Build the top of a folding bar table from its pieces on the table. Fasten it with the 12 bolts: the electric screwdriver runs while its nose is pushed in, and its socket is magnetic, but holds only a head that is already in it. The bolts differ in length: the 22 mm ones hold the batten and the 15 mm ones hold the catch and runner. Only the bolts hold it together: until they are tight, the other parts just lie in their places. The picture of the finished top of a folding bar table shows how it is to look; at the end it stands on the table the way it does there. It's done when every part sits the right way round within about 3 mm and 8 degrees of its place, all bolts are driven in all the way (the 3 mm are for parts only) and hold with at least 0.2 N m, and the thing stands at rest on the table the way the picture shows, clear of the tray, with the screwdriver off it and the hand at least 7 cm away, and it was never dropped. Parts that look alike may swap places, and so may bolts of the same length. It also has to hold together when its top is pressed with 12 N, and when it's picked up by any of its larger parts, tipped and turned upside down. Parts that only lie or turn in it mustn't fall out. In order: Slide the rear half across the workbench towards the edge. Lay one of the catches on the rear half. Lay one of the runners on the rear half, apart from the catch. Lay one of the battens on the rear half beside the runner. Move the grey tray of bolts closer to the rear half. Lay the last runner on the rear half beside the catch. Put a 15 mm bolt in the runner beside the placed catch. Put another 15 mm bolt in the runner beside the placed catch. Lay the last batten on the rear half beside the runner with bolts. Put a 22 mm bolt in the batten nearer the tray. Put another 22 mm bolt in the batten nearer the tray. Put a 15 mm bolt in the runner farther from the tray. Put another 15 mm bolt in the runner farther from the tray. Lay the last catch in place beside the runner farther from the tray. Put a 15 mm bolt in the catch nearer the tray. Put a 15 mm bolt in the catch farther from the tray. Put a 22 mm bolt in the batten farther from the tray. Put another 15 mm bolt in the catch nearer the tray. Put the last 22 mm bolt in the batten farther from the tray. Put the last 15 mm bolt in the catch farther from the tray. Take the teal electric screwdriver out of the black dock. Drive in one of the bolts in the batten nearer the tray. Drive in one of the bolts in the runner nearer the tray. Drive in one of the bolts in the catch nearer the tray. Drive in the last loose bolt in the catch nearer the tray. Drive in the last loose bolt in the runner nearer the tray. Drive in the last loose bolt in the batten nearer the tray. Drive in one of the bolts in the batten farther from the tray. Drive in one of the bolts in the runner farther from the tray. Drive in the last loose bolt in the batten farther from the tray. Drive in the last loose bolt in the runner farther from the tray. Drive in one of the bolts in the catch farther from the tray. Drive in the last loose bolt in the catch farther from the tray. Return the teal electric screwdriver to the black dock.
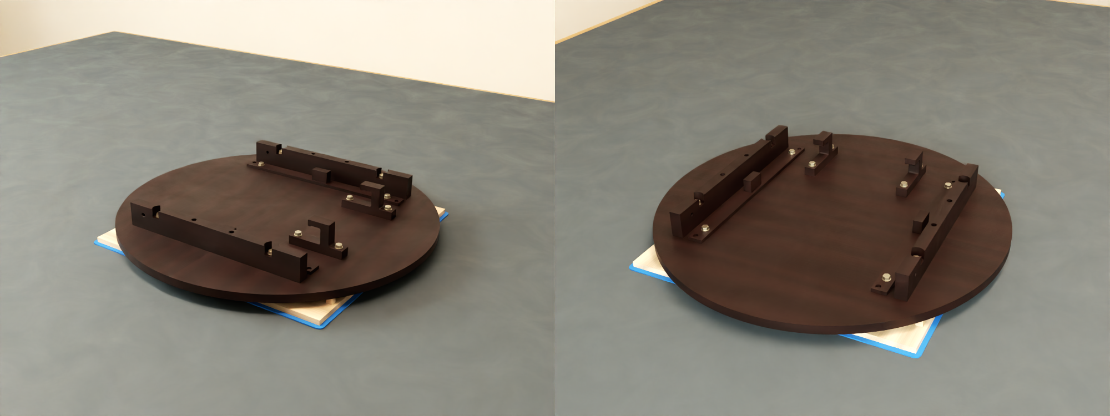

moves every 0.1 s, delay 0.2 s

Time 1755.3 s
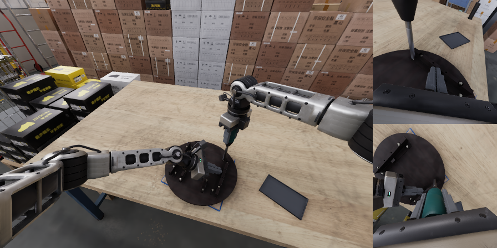C540 R543604350500600500580500560036e582541290 L535633334584554504504501400000e429576301 E511540

hold
hold
hold
hold
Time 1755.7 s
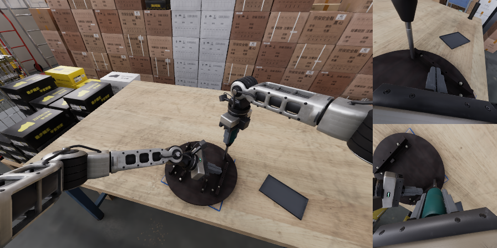C540 R543604350500600500580500560036e582541290 L535633334584554504504501400000e429576301 E511540

hold
hold
hold
hold
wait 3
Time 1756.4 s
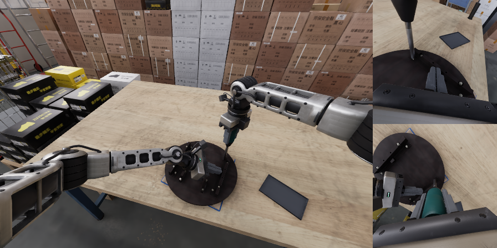C540 R543604350500600500580500560036e582541290 L535633334584554504504501400000e429576301 E511540

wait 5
R500501500
R500503501
R500504501
R500505500
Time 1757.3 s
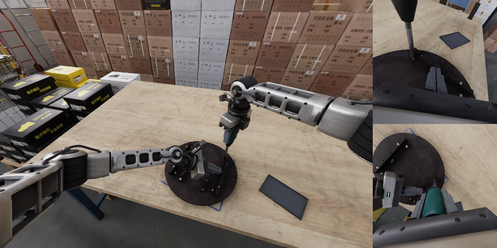C540 R543604350500600500580500560036e582541290 L535633334584554504504501400000e429576301 E511540

R500505500
R500505501
R500505501
R500505500
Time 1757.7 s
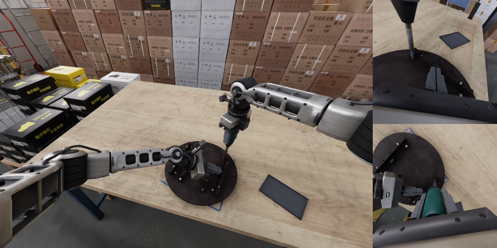C540 R543605350500600500580500560036e581541290 L535633334584554504504501400000e429576301 E511540

R500506500
hold
hold
hold
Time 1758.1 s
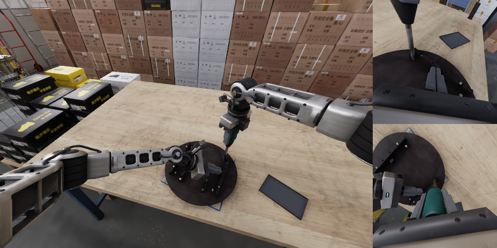C540 R543605350500600500580500560036e582541290 L535633334584554504504501400000e429576301 E511540

R500506501
hold
hold
hold
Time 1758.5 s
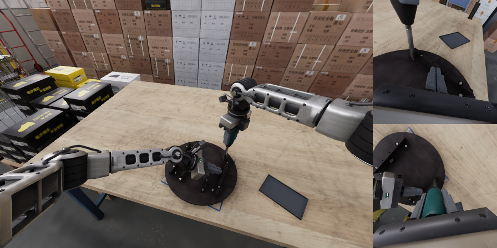C540 R543605351500600500580500560036e581542290 L535633334584554504504501400000e429576301 E511540

R500506500
hold
hold
R500506501
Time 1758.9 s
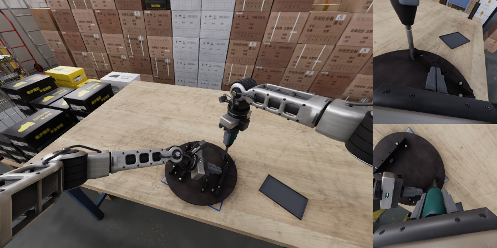C540 R543606350500600500580500560036e581542290 L535633334584554504504501400000e429576301 E511540

R500507501
hold
hold
hold
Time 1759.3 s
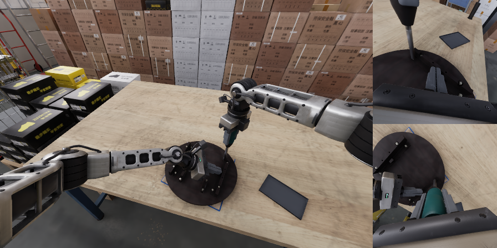C540 R543606351500600500580500560036e581542290 L535633334584554504504501400000e429576301 E511540

hold
hold
hold
hold
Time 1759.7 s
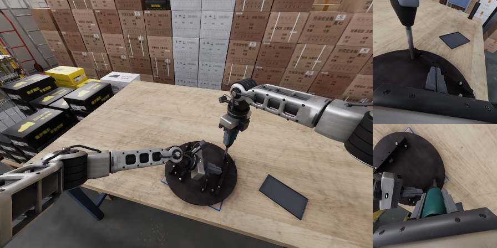C540 R543606351500600500580500560036e581542290 L535633334584554504504501400000e429576301 E511540

hold
R500506500
hold
hold
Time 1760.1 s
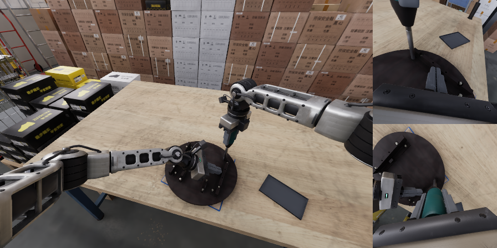C540 R543606351500600500580500560036e581542290 L535633334584554504504501400000e429576301 E511540

R500506501
hold
hold
R500506500
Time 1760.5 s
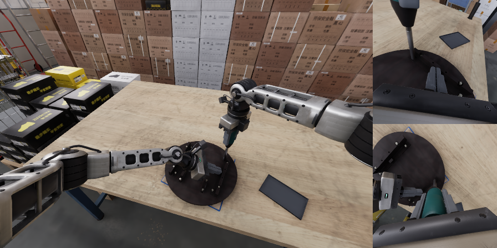C540 R543606351500600500580500560036e581542290 L535633334584554504504501400000e429576301 E511540

hold
R500507501
hold
hold
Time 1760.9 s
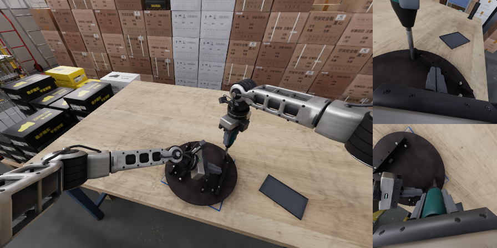C540 R543606351500600500580500560036e581542290 L535633334584554504504501400000e429576301 E511540

R500506500
hold
hold
hold
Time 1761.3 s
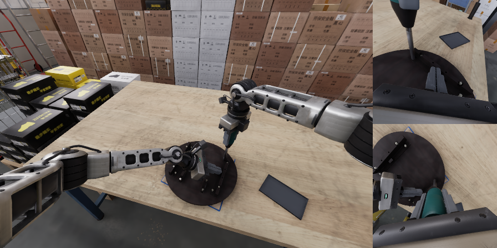C540 R543607350500600500580500560036e581542290 L535633334584554504504501400000e429576301 E511540

hold
hold
hold
R500506501
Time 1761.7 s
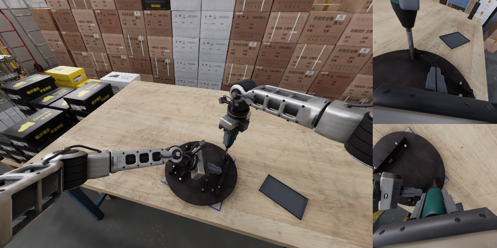C540 R543607350500600500580500560036e581542290 L535633334584554504504501400000e429576301 E511540

hold
hold
hold
hold
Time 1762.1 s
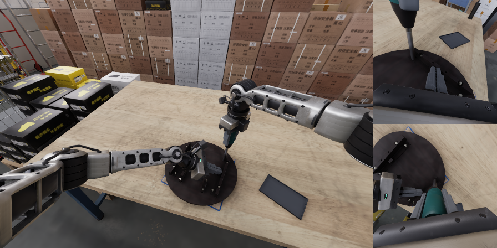C540 R543607351500600500580500560036e581542290 L535633334584554504504501400000e429576301 E511540

R500507500
hold
hold
hold
hold
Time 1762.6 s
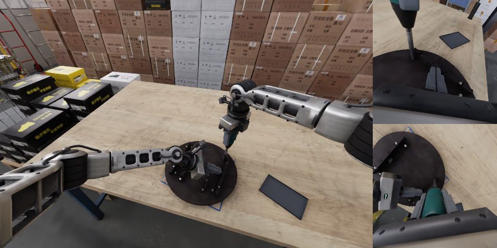C540 R543607351500600500580500560036e581542290 L535633334584554504504501400000e429576301 E511540

Re500509499
hold
hold
hold
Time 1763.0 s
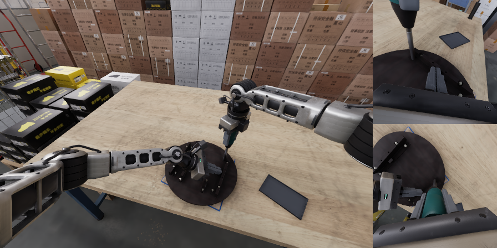C540 R543607350500600500580500560036e581544290 L535633334584554504504501400000e429577301 E511540

hold
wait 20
R500505501 L500502500
R500502501 L500500500
R500496500 L499496501
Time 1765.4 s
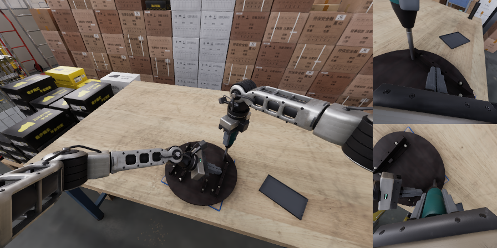C540 R543607351500600500580500560036e581544290 L535633334584554504504501400000e429577301 E511540

R500491500 L499491502
R499487500 L496488501
R499481500 L491487499
R496481495 L483485499500499502500
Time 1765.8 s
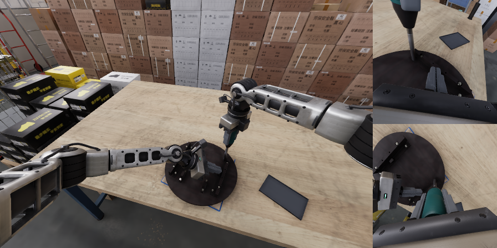C540 R543605350500600500580500560036e582542289 L535630334584555504504501400000e427574302 E511540

R492483490 L476483500501498505500
R485485483 L470480500501497508500
R479488476 L464480499501496510500
R475492470 L459477498502496511500
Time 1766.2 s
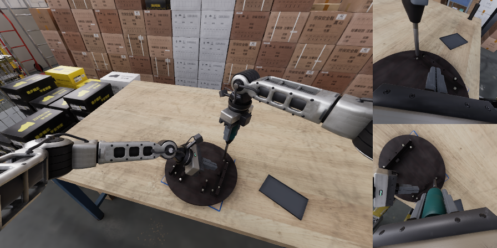C540 R541597347499600500580500560036e584539289 L526623334581559506506502400000e418563305 E511540

R473496468 L457474498502496511500
R474499468 L456471498502495511500e468468490
R476500469 L457468498502495512500
R481501475 L458467499502496512500
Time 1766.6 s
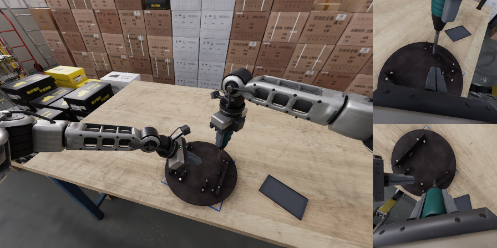C540 R530594335500600501580500560036e586539288 L508613333570570514512507401000e404547303 E511540

R485502482 L459467499502496512500
R490504489 L460467499502496512500
R494503494 L461466499502496512500
L462464498502496512500
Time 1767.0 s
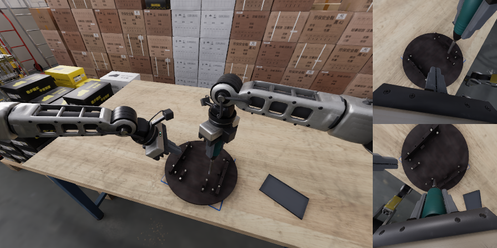C540 R522594325500600500580500560036e584539289 L490597333556580521518513403000e393536295 E511540

R500500499 L463462497502495513500
L466460496501495513500
L469459496501496512500
L469459496502496512500e494484489
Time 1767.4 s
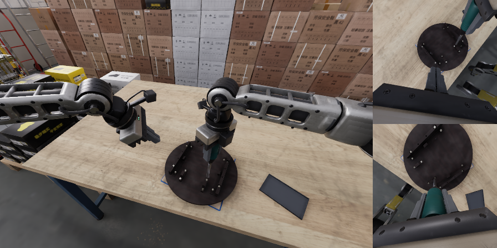C540 R521595324499600500580500560036e584539289 L474581332539588528522521405000e386529287 E511540

Re500496500 L467459497502496512500
L468459498502496512500
L471460499501496512500
L474464498501496511500
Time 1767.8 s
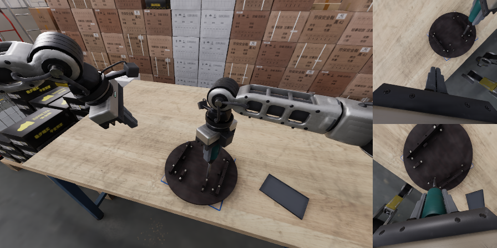C540 R521596324500600500580500560036e584539289 L460564331521592534525528407000e383523282 E511540

L477468498501497510500
L479474497501498508500
L482479497501498507500
L487486498
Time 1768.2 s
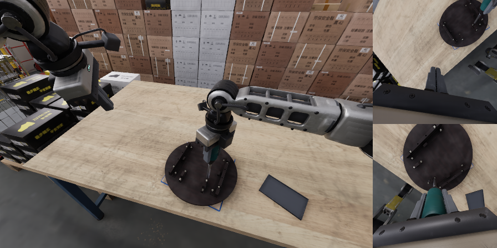C540 R521596324499600500580500560036e584540289 L449550331506593537525534410000e383520281 E511540

L493493499500499503500
L497497500
hold
hold
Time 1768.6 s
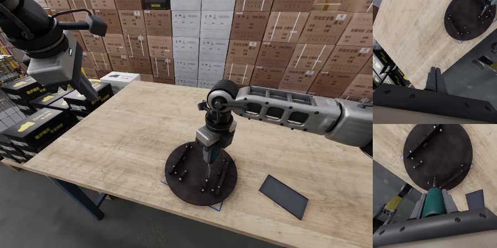C540 R521596324499600500580500560036e584540289 L444545330499593538525536410000e383519281 E511540

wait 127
R499500500
R499502501
R499504501
R500507501
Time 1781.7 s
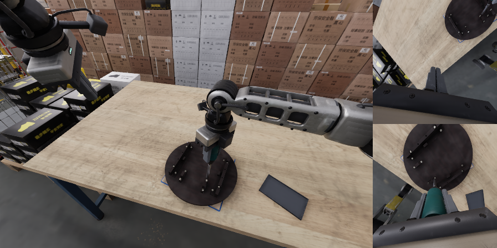C540 R521597324499600500580500560036e584540289 L444544330499593538525537410000e383518281 E511540

R501510501
R501510501
R500508501
R499505501
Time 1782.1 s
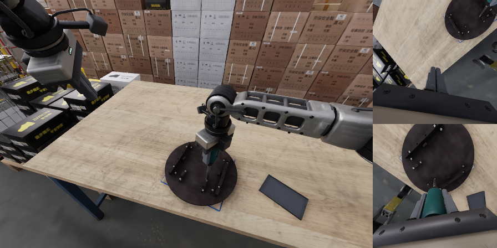C540 R521601325500600500580500560036e584542288 L444544330499593538525537410000e383518281 E511540

R499503500
hold
R500501500
hold
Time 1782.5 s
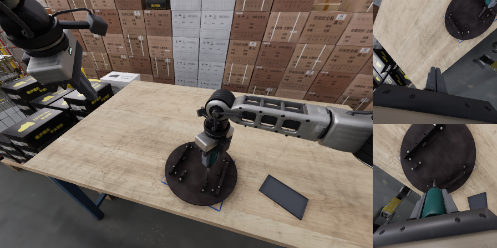C540 R521603325500600500580500560036e583543289 L444544330499593538525537410000e383518281 E511540

hold
hold
hold
hold
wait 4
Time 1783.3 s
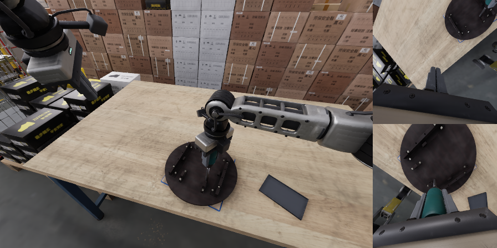C540 R521603325499600500580500560036e583543289 L444544330499593538525537410000e383518281 E511540

hold
hold
hold
hold
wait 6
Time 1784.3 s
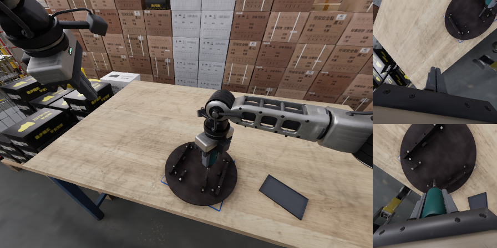C540 R521603325499600500580501560036e583543289 L444544330499593538525537410000e383518281 E511540

hold
hold
hold
hold
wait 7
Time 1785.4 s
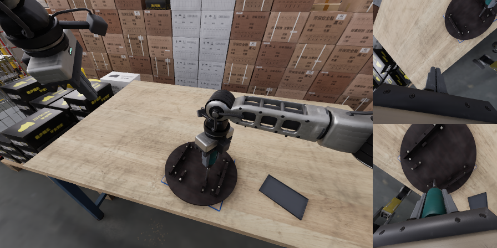C540 R521603325499600500580501560036e583543289 L444544330499593538525537410000e383518281 E511540

hold
hold
hold
hold
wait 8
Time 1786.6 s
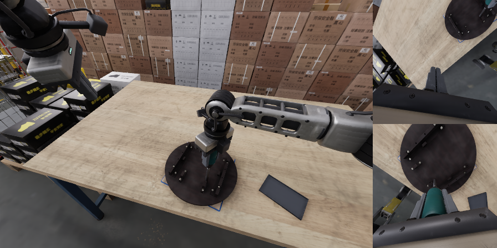C540 R521603325499600500580500560036e583543289 L444544330499593538525537410000e383518281 E511540

hold
hold
hold
hold
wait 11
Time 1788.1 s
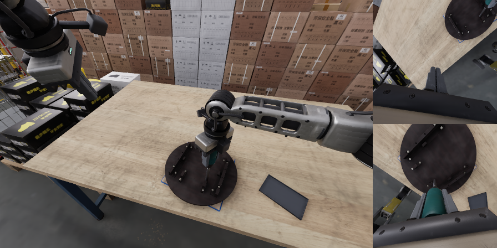C540 R521603325499600500580500560036e583543289 L444544330499593538525537410000e383518281 E511540

hold
hold
hold
hold
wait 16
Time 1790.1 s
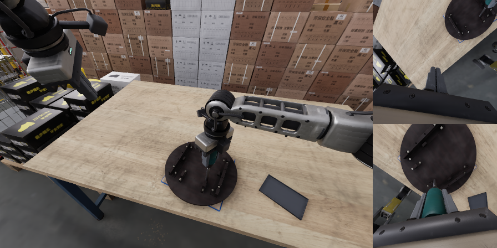C540 R521603325499600500580500560036e583543289 L444544330499593538525537410000e383518281 E511540

hold
hold
hold
hold
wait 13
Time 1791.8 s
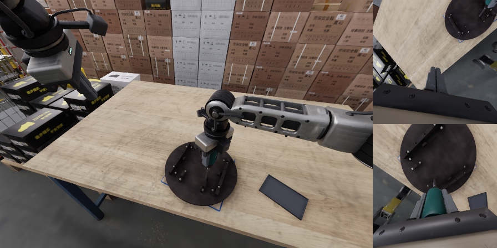C540 R521603325499600500580500560036e583543289 L444544330499593538525537410000e383518281 E511540

hold
hold
hold
hold
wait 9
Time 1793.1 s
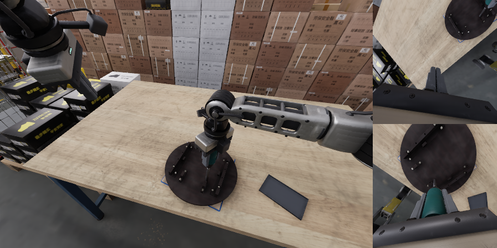C540 R521603325499600500580500560036e583543289 L444544330499593538525537410000e383518281 E511540

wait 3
R500501500
R500503500
R500505500
hold
R500504500
R500505500
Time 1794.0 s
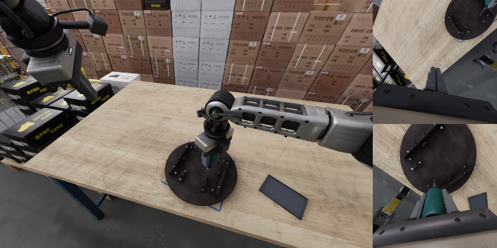C540 R521604325499600500580500560036e583543289 L444544330499593538525537410000e383519281 E511540

hold
R500505500
hold
R500505500
